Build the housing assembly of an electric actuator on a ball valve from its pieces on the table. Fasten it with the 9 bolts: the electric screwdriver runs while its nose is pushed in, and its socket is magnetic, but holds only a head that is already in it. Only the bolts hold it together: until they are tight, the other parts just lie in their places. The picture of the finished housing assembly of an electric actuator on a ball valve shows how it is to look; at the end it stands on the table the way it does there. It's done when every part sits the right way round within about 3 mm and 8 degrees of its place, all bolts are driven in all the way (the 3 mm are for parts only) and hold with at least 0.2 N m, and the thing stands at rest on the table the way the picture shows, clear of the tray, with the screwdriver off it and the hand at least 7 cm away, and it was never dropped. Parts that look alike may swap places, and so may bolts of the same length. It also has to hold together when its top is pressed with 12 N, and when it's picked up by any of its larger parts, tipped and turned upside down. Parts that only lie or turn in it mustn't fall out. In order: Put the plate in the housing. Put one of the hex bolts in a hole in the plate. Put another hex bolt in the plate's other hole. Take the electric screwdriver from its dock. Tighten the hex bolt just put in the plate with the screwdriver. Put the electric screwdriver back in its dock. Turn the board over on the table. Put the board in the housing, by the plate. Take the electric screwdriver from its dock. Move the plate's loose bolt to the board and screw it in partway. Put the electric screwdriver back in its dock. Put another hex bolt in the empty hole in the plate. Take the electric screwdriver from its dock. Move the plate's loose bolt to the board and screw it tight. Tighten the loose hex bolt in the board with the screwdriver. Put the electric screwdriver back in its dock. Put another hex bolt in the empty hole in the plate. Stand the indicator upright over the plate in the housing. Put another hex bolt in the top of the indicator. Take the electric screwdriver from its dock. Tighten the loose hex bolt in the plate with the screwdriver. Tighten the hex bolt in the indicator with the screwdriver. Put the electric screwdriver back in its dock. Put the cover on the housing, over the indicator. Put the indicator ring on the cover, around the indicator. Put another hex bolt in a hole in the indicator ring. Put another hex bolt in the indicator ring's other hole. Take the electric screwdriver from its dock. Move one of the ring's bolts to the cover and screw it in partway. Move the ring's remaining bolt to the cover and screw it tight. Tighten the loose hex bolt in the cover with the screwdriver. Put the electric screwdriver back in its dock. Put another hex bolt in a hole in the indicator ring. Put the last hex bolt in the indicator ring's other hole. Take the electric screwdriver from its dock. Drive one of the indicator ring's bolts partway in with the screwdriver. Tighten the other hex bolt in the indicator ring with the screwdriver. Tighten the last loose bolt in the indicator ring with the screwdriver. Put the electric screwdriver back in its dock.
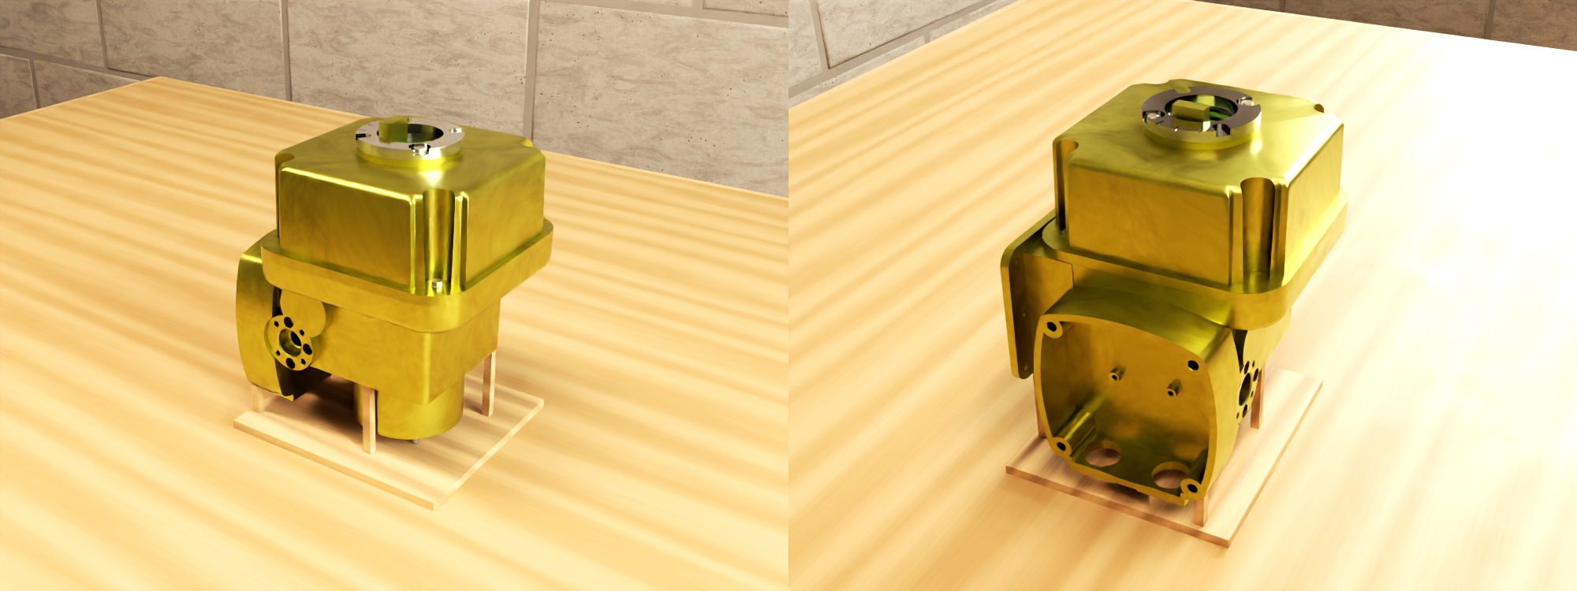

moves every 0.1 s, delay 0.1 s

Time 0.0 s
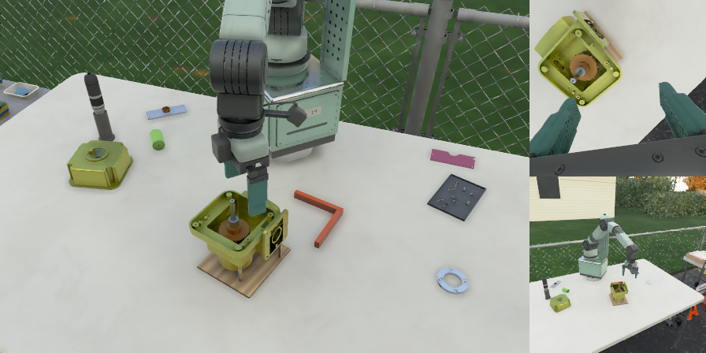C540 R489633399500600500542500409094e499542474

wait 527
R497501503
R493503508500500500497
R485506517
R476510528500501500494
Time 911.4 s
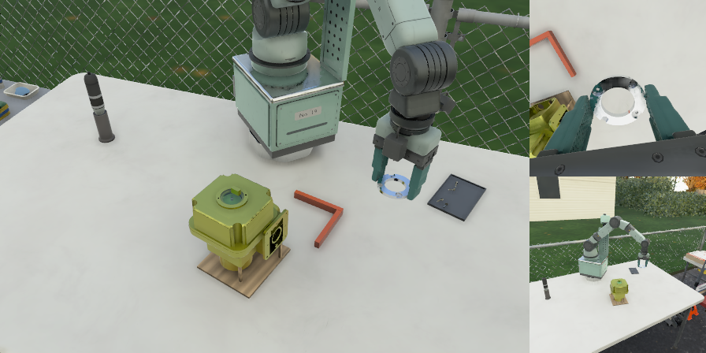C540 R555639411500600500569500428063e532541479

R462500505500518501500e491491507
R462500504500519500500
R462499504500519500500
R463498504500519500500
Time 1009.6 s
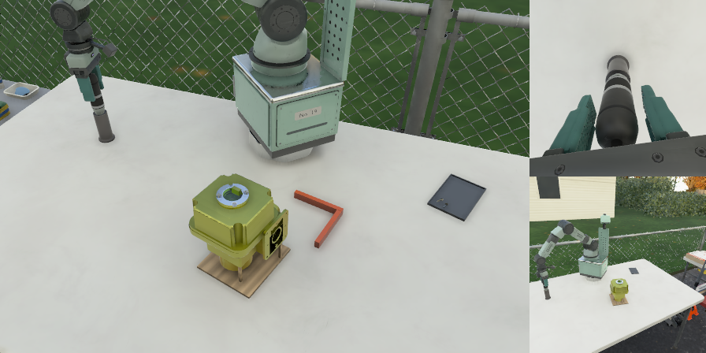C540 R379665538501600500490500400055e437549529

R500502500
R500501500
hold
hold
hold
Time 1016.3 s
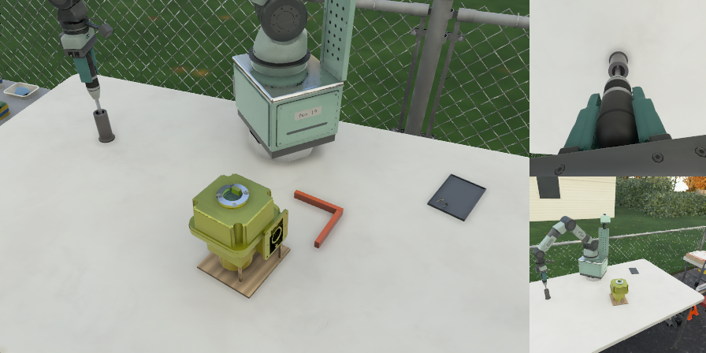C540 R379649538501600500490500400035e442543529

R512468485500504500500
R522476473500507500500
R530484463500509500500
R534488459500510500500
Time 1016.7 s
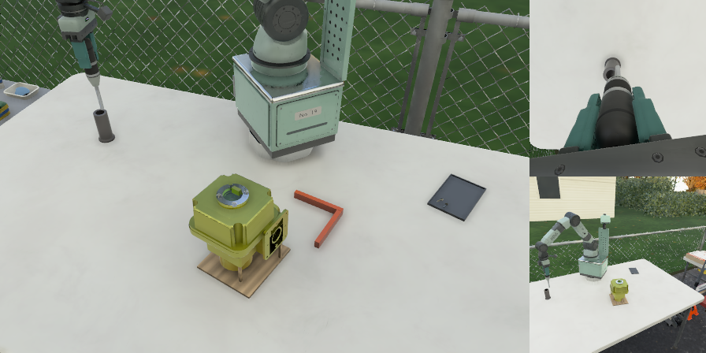C540 R386637530501600500483500401035e452535527

R533490461500510500500
R535489459500511500500
R536489458500511500500
R535489458500510500500
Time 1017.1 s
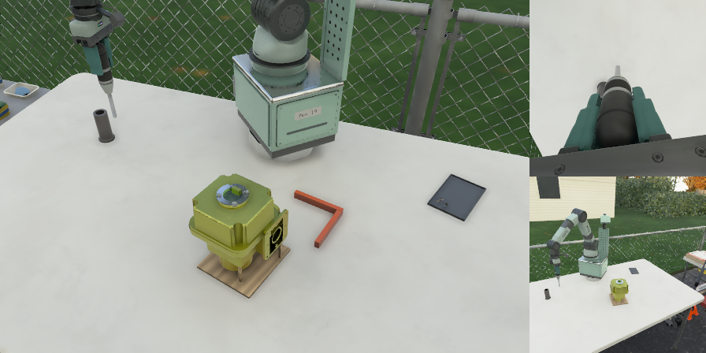C540 R400633513500600500468500405035e464528520

R534489457499510500500
R533489458499510500500
R531489462500510499500
R532488461500510499500
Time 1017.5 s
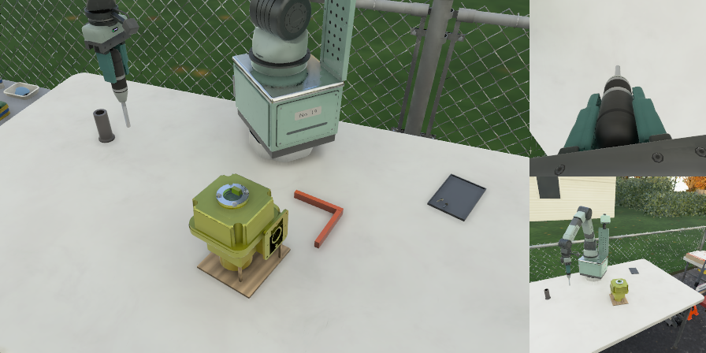C540 R414629495500600500455500411035e476524517

R531488462500510500500
R533487459500510500500
R532488460500510500500
R532488460500511500500
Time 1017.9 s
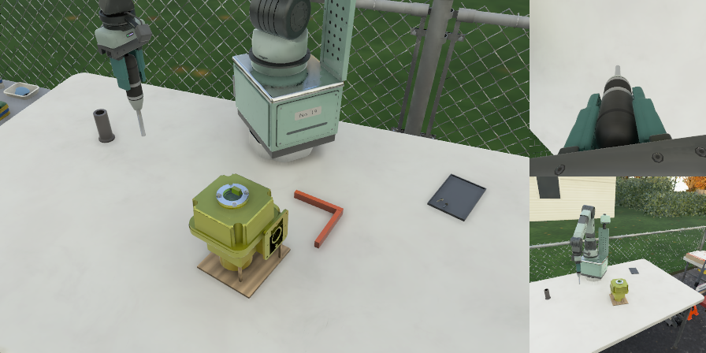C540 R427624479500600500442500418035e484521515

R532488460500511500500
R533488459500510500500
R535488458499510500500
R534489459499510500500
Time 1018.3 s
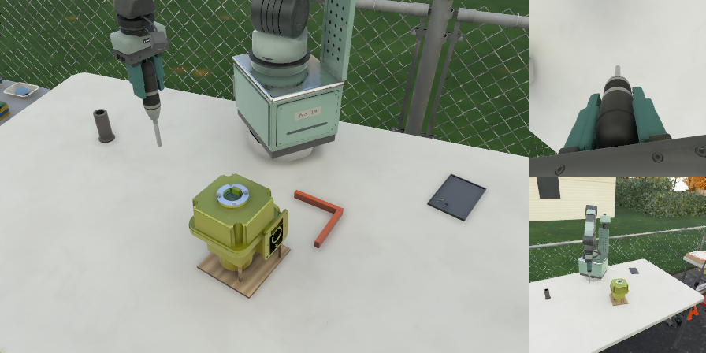C540 R441619461500600500431500428035e490521512

R532489460500510500500
R534489459500510500500
R533489459500510500500
R534489457500511500500
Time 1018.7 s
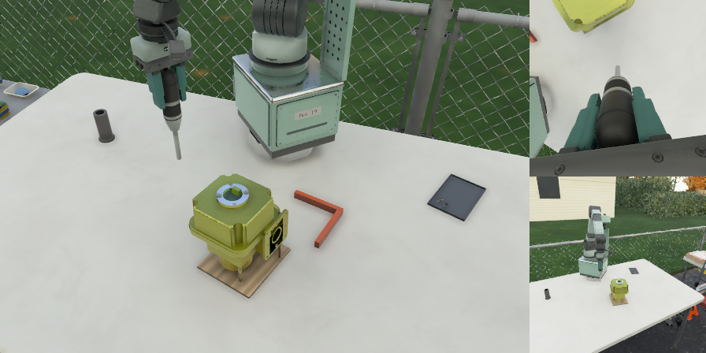C540 R455615444500600500421500439035e495522507

R532489459500510500500
R530489462499509500500
R527490467499509500500
R524492471500508500500
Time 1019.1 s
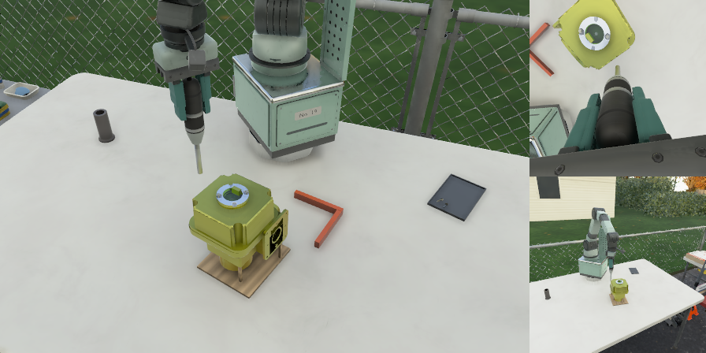C540 R468611427500600500413500451035e498525499

R517493478500506500500
R512494485
R508495491500502500500
hold
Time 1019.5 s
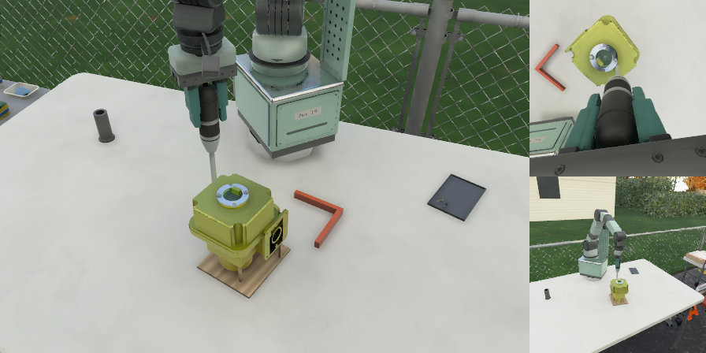C540 R475608419499600500409500458035e501527493

hold
hold
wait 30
R500501499
R501503498
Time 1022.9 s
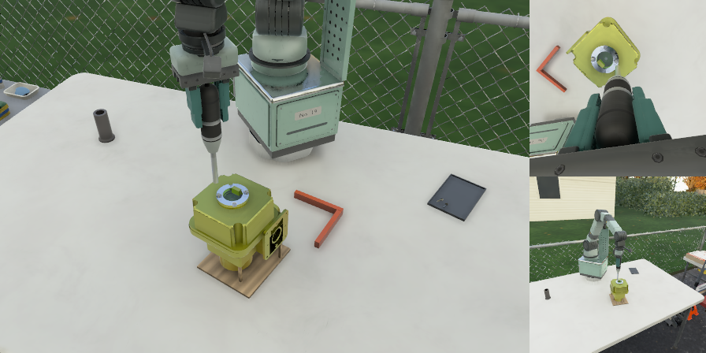C540 R475608418499600500409500458035e501528493

R502507497
R503510497
R502511497
R502509498
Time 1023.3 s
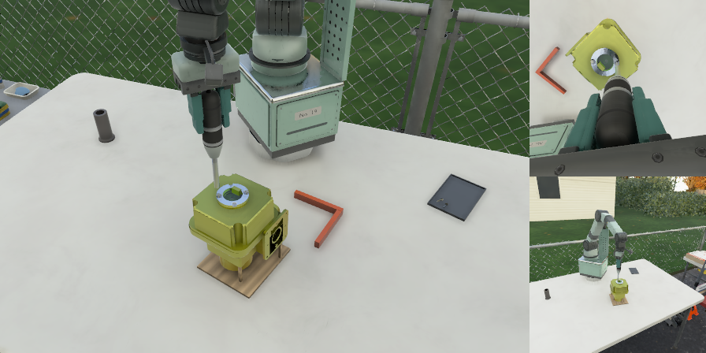C540 R476611417499600500409500458035e501529491

R501505499
hold
R500500500
hold
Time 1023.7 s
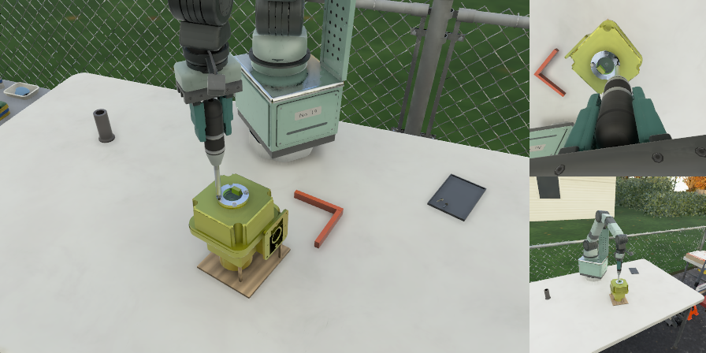C540 R476614417499600501409500458035e501529490

hold
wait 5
R500500500
hold
R500501500
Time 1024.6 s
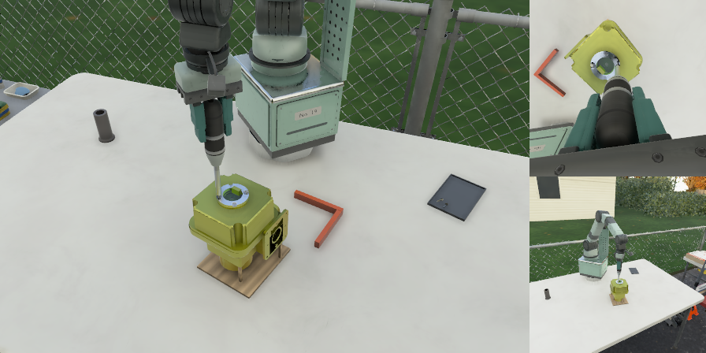C540 R476615417499600500409500458035e501529490

hold
R500501500
hold
R500500500500497500500
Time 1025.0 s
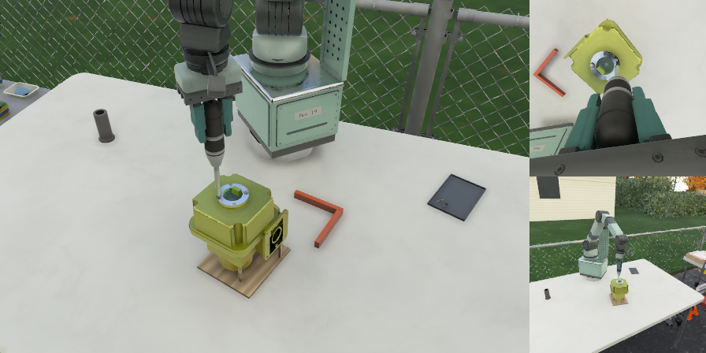C540 R476615417499600501409500458035e501529490

R499500501500491500500
R499500501499486499500
R499500500500484500500
R500499499500484500500
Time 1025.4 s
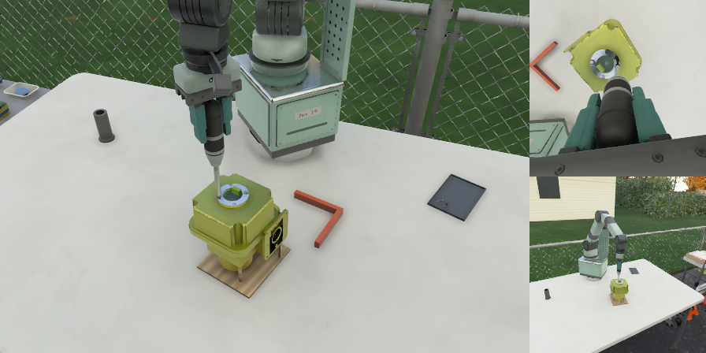C540 R476615417500600500416500446035e500529490

R500500499500485500500
R500499499500484500500
R501500500500484500500
R501499501500484500500
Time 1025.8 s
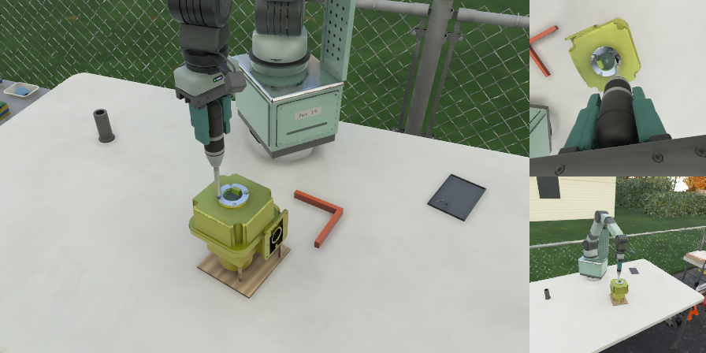C540 R476615417500600500431500428035e499529490

R501500501500485500500
R501500501500485500500
R500500501500484500500
R499500501500484499500
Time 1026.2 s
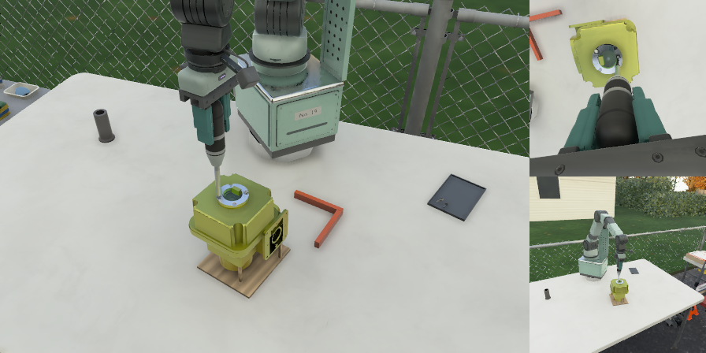C540 R476615417499600500448500414035e498529491

R499500500500484499500
R499500500500485500500
R500500499500484500500
R500500499500484500500
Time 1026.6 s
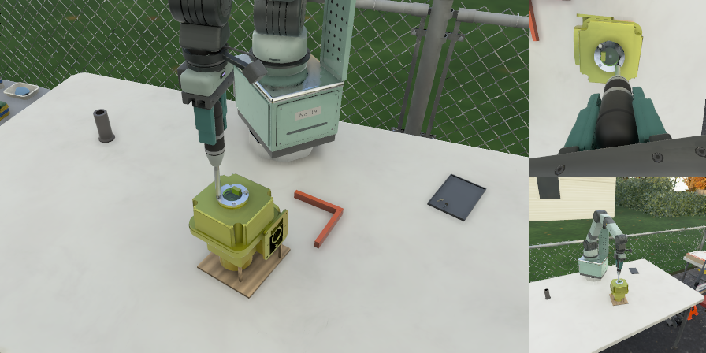C540 R476615417500600500469500405035e497529491

R500500500500484500500
R500500500500484500500
R500500500500485500500
R500500500500488500500
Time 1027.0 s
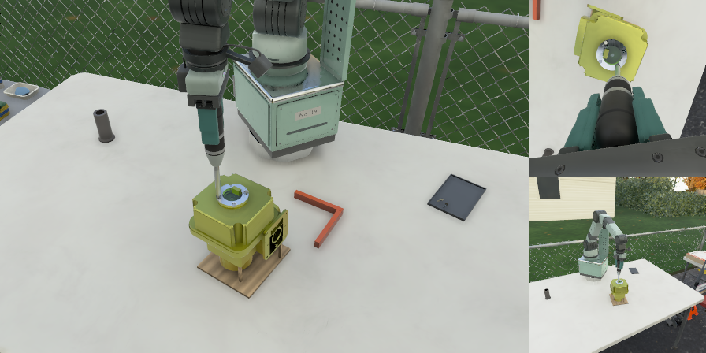C540 R476615417500600500492500400035e495529492

R501500500500493500500
hold
hold
hold
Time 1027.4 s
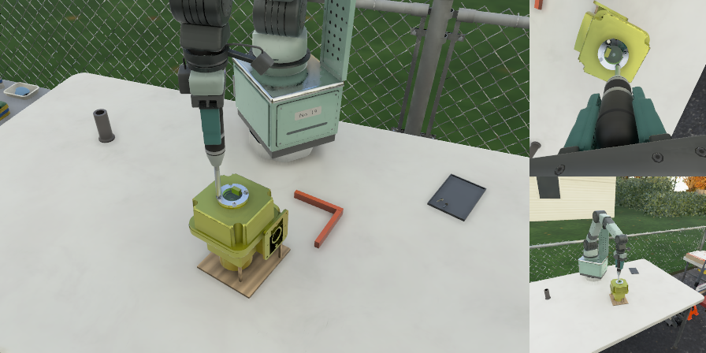C540 R476615417499600500501500400035e495529492

hold
R500500500500499500500
R499500501500494500500
R498499500500489500500
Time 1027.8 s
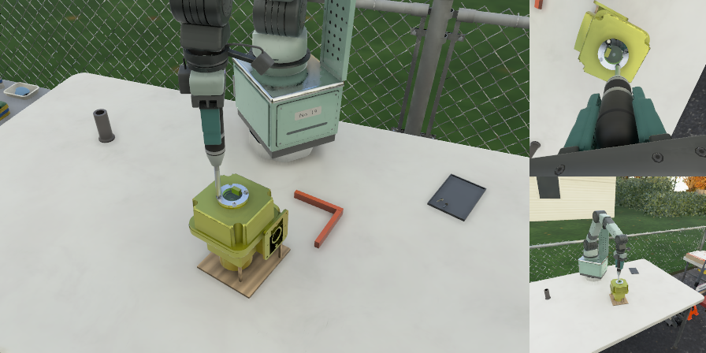C540 R476615417499600500503500400035e495529492

R498500500500487500500
R500499499500487500500
R501499499500487500500
R501499498500486500500
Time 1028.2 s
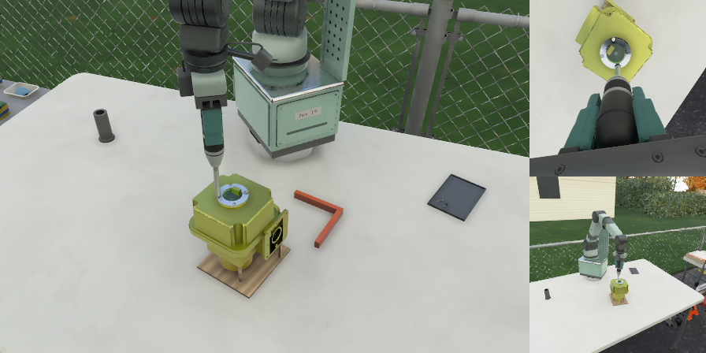C540 R476615417499600500521500402035e494529492

R501500499500487500500
R501500500500487500500
R502500501499487500500
R502500501499487499500
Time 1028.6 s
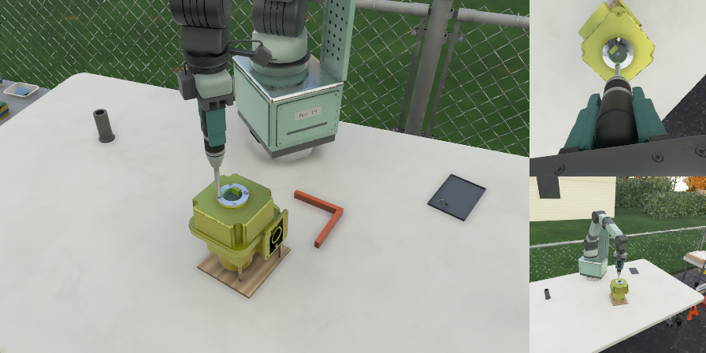C540 R476615417499600500539501408035e493529492

R501500501500487499500
R500500501500487499500
R500501501500487500500
R500500502500487500500
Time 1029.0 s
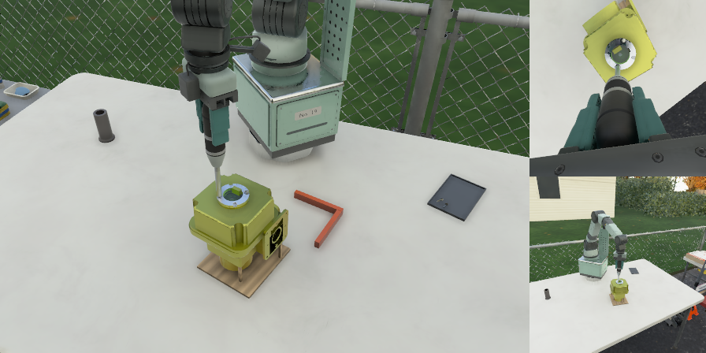C540 R476615417499600499556500417035e492529493

R499500501500487499500
R499500501501487499500
R499500500501487500500
R499500500501487500500
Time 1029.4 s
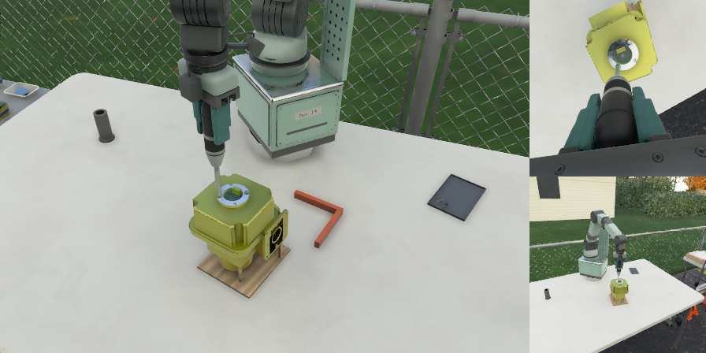C540 R476615417500600499571500430035e491529493

R499500499501487500500
R499500499500487500500
R500500500500487500500
R501500500500487500500
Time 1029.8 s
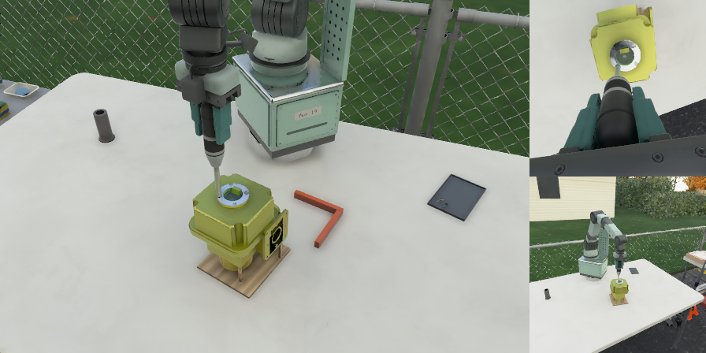C540 R476615417501600500583499444035e490529493

R501500500500487501500
R501500501500488500500
hold
R500500500500498500500
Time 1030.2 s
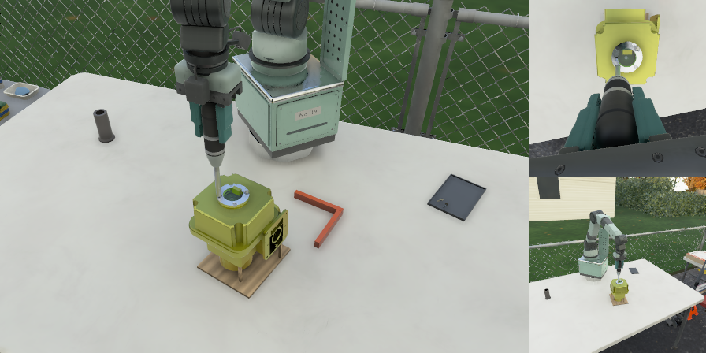C540 R476615417500600500592500460035e489529493

hold
hold
hold
hold
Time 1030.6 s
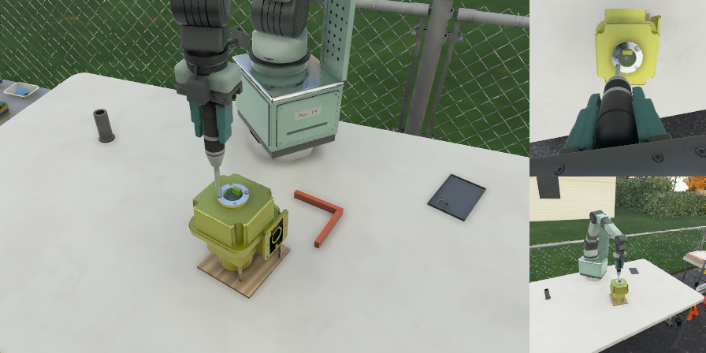C540 R476615417500600500592500460035e489529493

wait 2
R500499500
hold
R500497500
R500496500
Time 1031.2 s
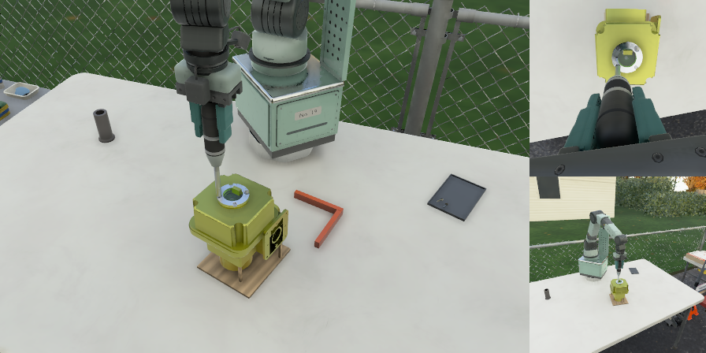C540 R476615417500600500592500460035e489529493

R500495500
R500496500
hold
R500498500
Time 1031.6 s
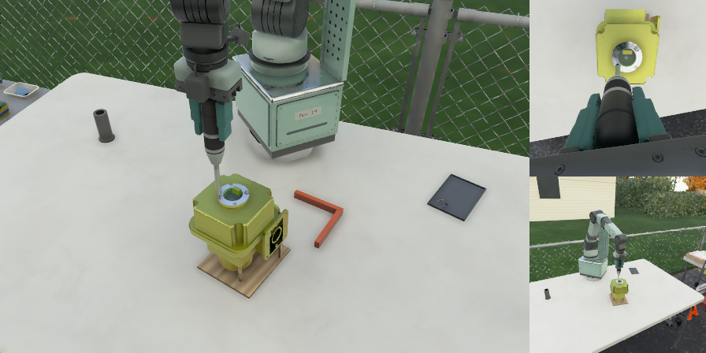C540 R476614417500600500592500460035e489529494

hold
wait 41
R500498500
R500494500500501500500
R499489500500502500500
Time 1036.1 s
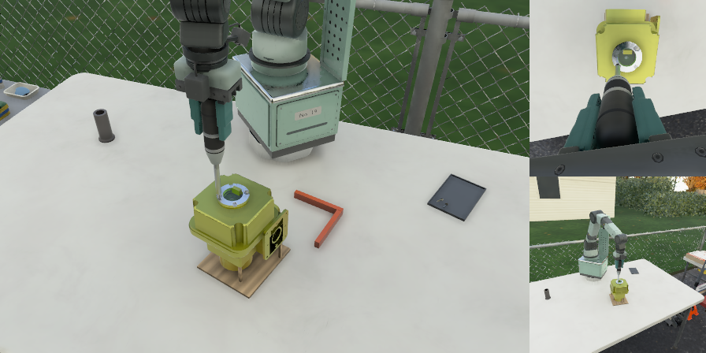C540 R476614417500600500592500460035e489529494

R498490500500507500500
R497495499500514500500
R496498499500518500500
R495498499500520500500
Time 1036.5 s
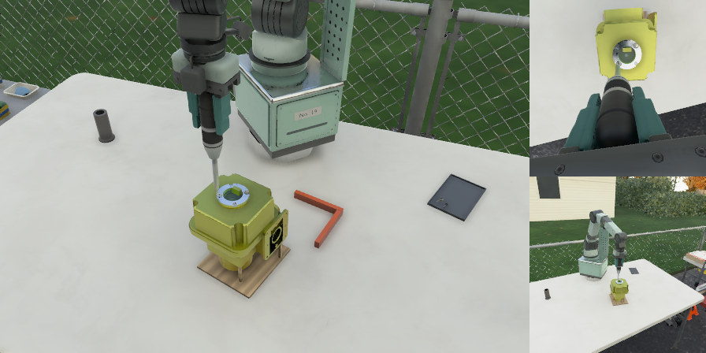C540 R475611417500600500587500451035e489529494

R495498499500520500500
R496499499500520500500
R496499499500519500500
R496499499500519500500
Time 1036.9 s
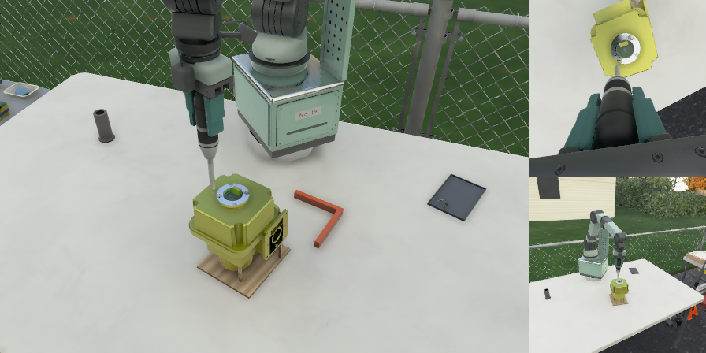C540 R473611417500600500569500428035e490529493

R495499499500519500500
R496498499500519500500
R495498499500520500500
R495499499500520500500
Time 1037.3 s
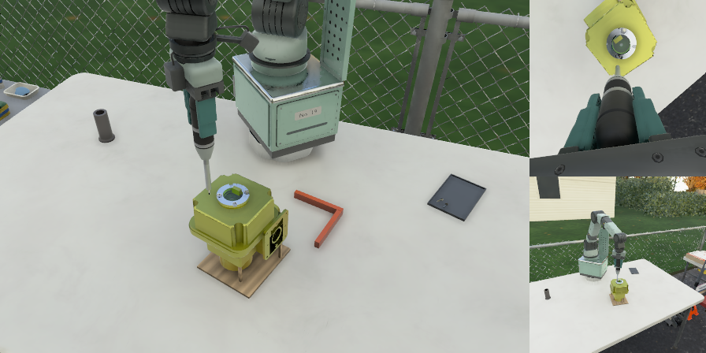C540 R471611417500600500547500412035e491529492

R495499499500520500500
R496498499500519500500
R496498499500519500500
R496499499500520500500
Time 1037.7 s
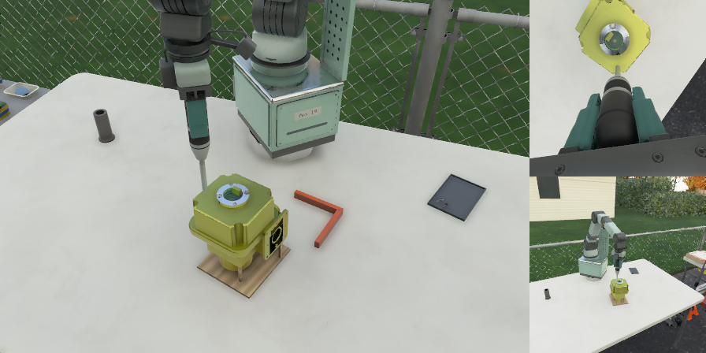C540 R469610416500600500520500402035e491530491

R496499499500520500500
R495499499500519500500
R495498499500519500500
R496498499500519500500
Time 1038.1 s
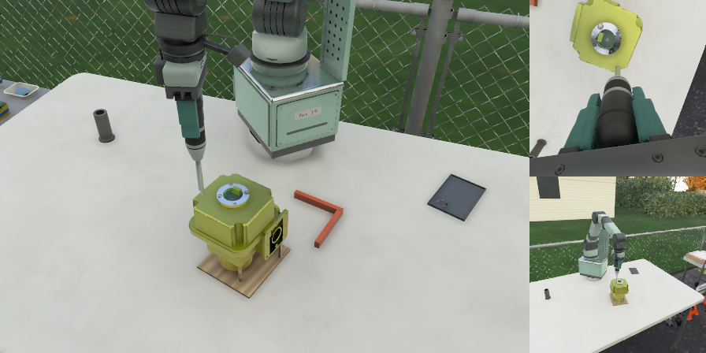C540 R468610416500600500491500400035e492530490

R496498499500519500500
R496499499500520500500
R496499499500520501500
R496499499500520501500
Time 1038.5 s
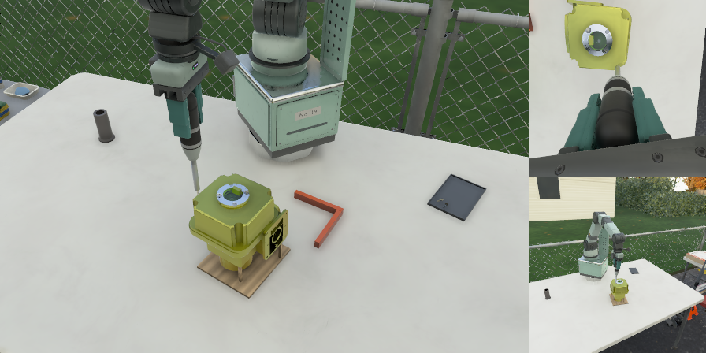C540 R466610415500600500463500407035e492531489

R496499499500519500500
R496499500500519500500
R497500500500519500500
R497501499499519500500
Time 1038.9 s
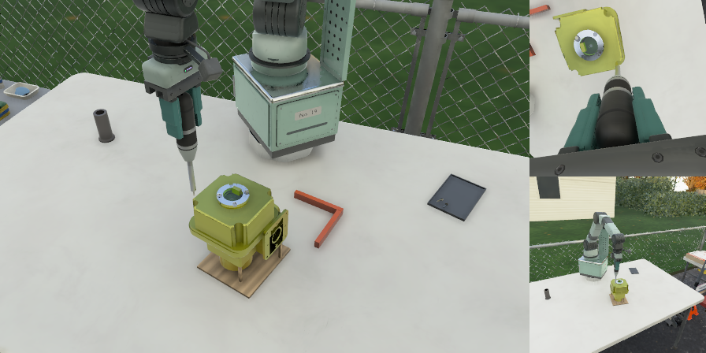C540 R464610415500600500439500421035e493531488

R497502499500520500500
R498502499500520500500
R499502500500518500500
R499502500500516500500
